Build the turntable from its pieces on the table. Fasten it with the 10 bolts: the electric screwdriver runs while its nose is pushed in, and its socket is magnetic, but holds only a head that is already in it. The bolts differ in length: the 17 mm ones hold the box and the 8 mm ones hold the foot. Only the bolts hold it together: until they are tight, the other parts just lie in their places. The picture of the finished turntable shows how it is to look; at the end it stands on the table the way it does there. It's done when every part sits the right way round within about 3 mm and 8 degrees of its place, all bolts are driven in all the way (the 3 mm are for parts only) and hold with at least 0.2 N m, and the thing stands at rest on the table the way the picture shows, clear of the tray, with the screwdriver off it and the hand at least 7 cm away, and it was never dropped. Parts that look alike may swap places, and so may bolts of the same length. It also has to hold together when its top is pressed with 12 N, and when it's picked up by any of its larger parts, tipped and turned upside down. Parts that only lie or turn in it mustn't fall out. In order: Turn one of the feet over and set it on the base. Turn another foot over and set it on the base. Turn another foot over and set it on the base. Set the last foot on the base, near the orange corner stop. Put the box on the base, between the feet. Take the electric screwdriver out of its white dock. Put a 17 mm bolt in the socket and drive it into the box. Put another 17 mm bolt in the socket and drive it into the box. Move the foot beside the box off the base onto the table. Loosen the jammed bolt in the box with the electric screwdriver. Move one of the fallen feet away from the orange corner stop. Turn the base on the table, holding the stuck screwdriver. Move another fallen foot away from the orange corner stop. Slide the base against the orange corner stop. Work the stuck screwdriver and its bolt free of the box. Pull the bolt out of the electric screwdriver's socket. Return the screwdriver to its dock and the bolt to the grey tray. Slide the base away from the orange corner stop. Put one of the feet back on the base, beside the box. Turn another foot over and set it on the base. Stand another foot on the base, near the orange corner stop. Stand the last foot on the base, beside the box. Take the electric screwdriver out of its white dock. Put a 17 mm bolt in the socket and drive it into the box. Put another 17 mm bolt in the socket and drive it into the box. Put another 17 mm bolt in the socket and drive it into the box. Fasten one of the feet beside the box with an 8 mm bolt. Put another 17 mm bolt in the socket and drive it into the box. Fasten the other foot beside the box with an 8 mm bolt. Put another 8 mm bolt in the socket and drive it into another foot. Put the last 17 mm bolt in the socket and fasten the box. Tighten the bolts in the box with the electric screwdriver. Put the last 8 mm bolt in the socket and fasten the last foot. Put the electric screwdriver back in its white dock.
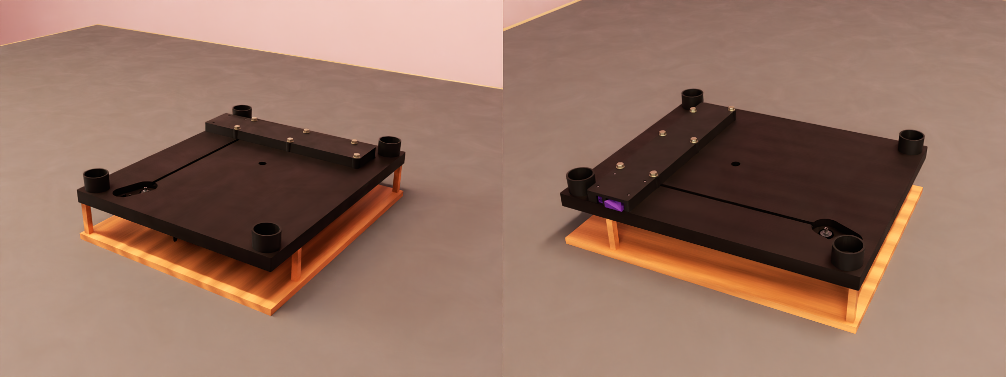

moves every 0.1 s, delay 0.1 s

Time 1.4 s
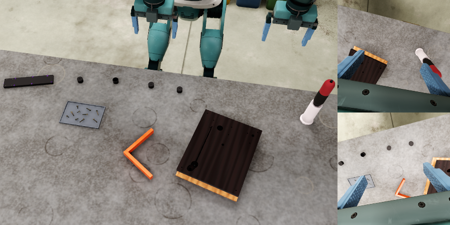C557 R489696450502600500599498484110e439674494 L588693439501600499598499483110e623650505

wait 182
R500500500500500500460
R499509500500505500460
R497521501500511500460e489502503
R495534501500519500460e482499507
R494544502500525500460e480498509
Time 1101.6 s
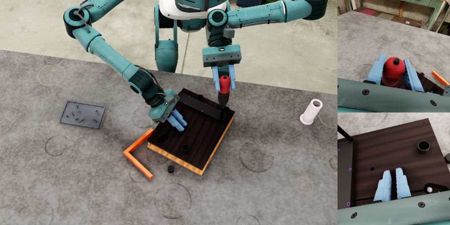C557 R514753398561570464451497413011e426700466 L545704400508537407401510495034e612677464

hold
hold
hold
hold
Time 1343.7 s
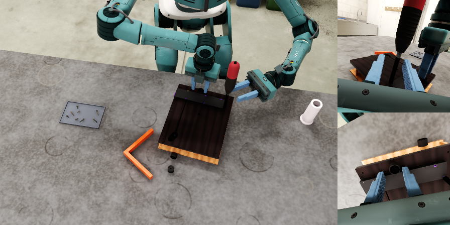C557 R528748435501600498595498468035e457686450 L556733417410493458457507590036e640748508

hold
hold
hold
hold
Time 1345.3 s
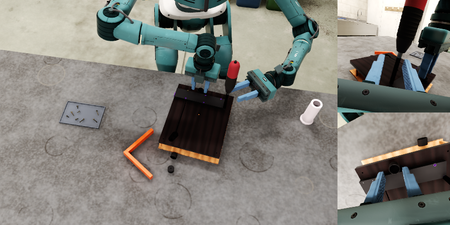C557 R528748435501600498595498468035e457686450 L556733417410493458457507590036e640748508

hold
hold
hold
hold
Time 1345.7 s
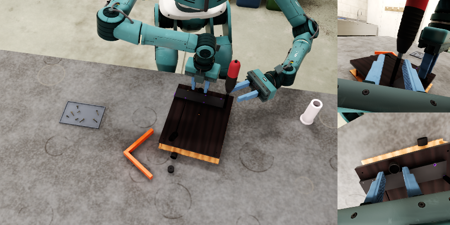C557 R528748435501600498595498468035e457686450 L556733417410493458457507590036e640748508

hold
hold
hold
hold
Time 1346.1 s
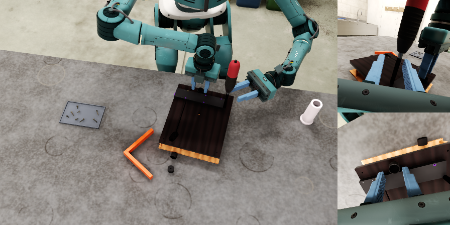C557 R528748435501600498595498468035e457686450 L556733417410493458457507590036e640748508

hold
hold
hold
hold
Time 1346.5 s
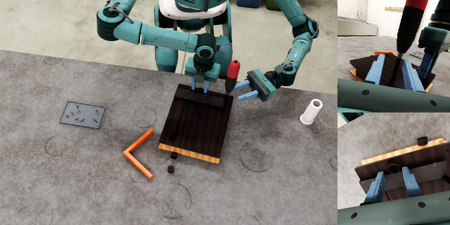C557 R528748435501600498595498468035e457686450 L556733417410493458457507590036e640748508

hold
hold
hold
hold
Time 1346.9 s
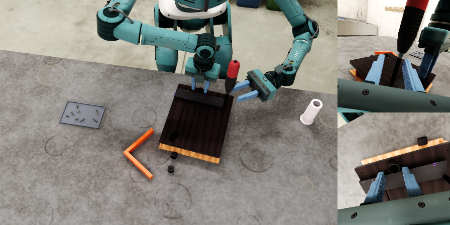C557 R528748435501600498595498468035e457686450 L556733417410493458457507590036e640748508

hold
hold
hold
hold
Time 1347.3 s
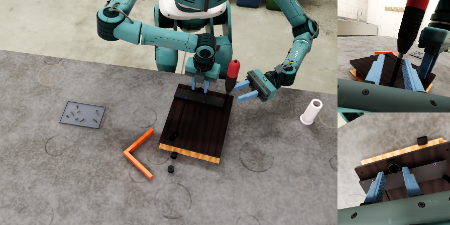C557 R528748435501600498595498468035e457686450 L556733417410493458457507590036e640748508

hold
hold
hold
hold
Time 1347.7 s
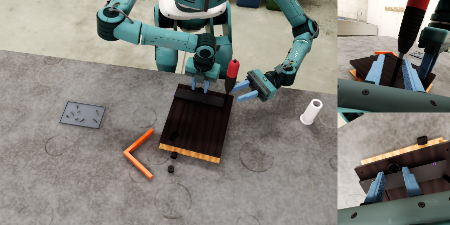C557 R528748435501600498595498468035e457686450 L556733417410493458457507590036e640748508

hold
hold
hold
hold
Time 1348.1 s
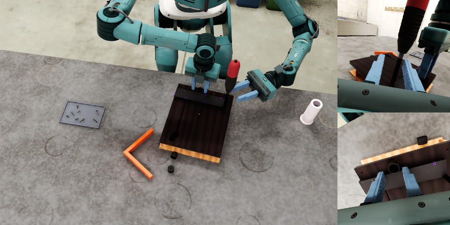C557 R528748435501600498595498468035e457686450 L556733417410493458457507590036e640748508

hold
hold
hold
hold
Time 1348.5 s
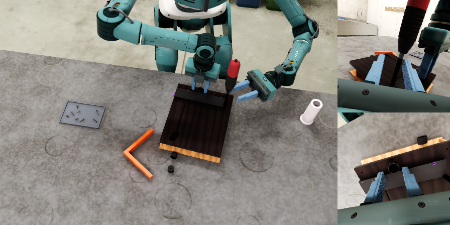C557 R528748435501600498595498468035e457686450 L556733417410493458457507590036e640748508

hold
hold
hold
hold
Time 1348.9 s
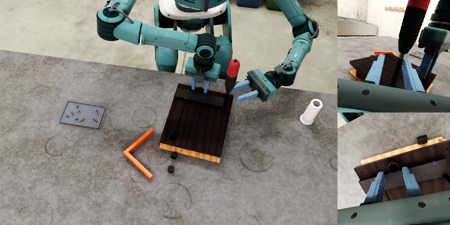C557 R528748435501600498595498468035e457686450 L556733417410493458457507590036e640748508

hold
hold
hold
hold
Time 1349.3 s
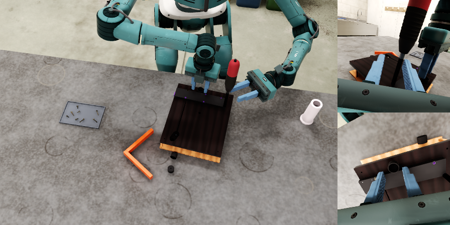C557 R528748435501600498595498468035e457686450 L556733417410493458457507590036e640748508

hold
hold
hold
hold
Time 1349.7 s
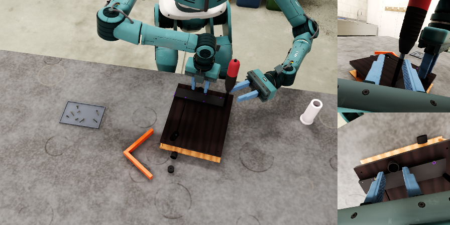C557 R528748435501600498595498468035e457686450 L556733417410493458457507590036e640748508

hold
hold
hold
hold
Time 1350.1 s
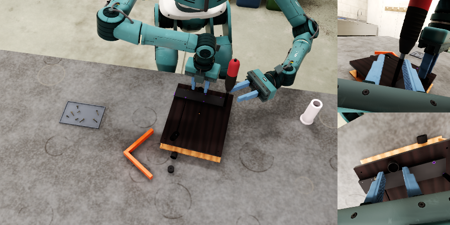C557 R528748435501600498595498468035e457686450 L556733417410493458457507590036e640748508

hold
hold
hold
hold
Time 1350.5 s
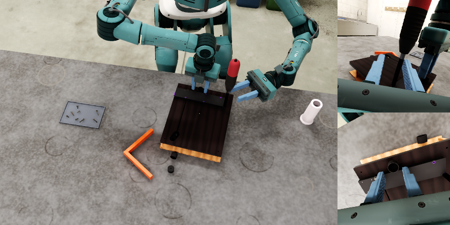C557 R528748435501600498595498468035e457686450 L556733417410493458457507590036e640748508

hold
hold
hold
hold
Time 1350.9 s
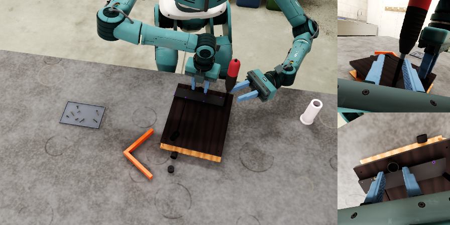C557 R528748435501600498595498468035e457686450 L556733417410493458457507590036e640748508

hold
hold
hold
hold
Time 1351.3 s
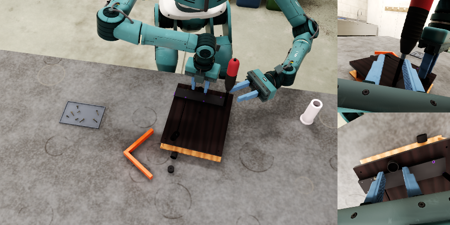C557 R528748435501600498595498468035e457686450 L556733417410493458457507590036e640748508

hold
hold
hold
hold
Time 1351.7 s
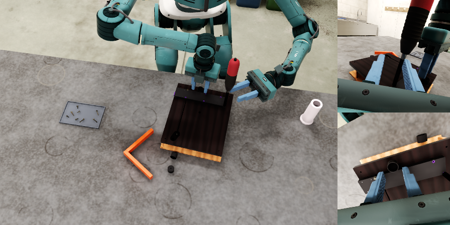C557 R528748435501600498595498468035e457686450 L556733417410493458457507590036e640748508

hold
hold
hold
hold
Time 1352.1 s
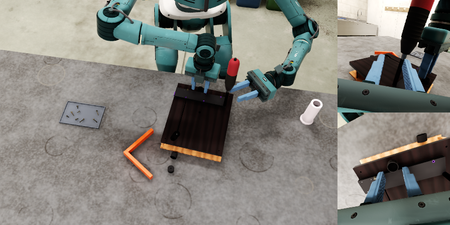C557 R528748435501600498595498468035e457686450 L556733417410493458457507590036e640748508

hold
hold
R501500502
R503501507501500499500
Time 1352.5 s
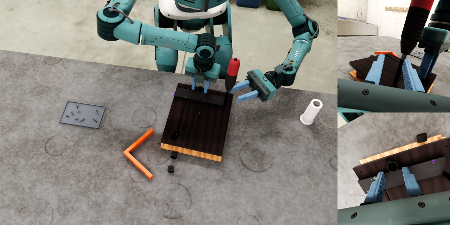C557 R528748435501600498595498468035e457686450 L556733417410493458457507590036e640748508

R504503510
R502507506501500499500
R501510502
R500511501
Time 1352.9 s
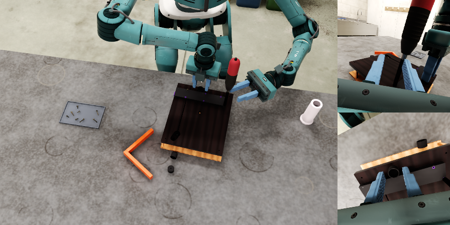C557 R530750438503600499595497468035e457687450 L556733417410493458457507590036e640748508

R500509501
hold
R500501500
R500500500500500500475
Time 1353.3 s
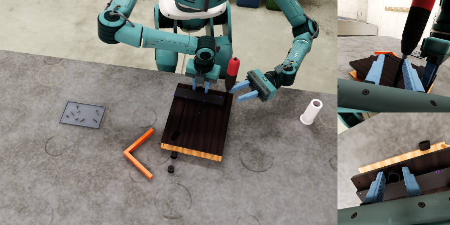C557 R530753438503600499595497468035e457689450 L556733417410493458457507590036e640748508

hold
hold
hold
hold
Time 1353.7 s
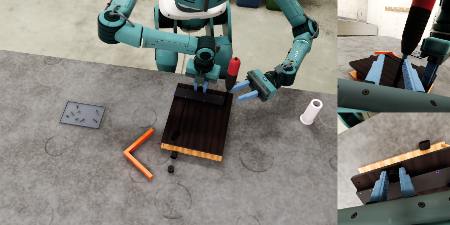C557 R530753438503600499595497468022e457689450 L556733417410493458457507590036e640748508

hold
hold
hold
hold
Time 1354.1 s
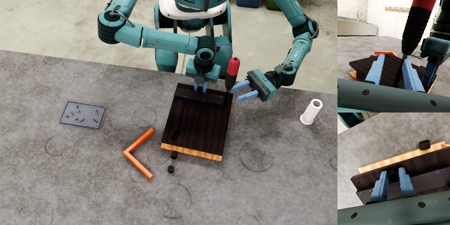C557 R530753438503600499595497468021e457689450 L556733417410493458457507590036e640748508

hold
hold
hold
hold
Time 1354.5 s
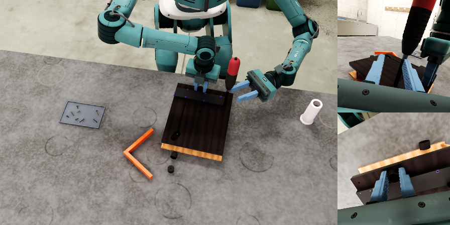C557 R530753438503600499595497468021e457689450 L556733417410493458457507590036e640748508

R500494499
R500484499
R493477499
R481476501
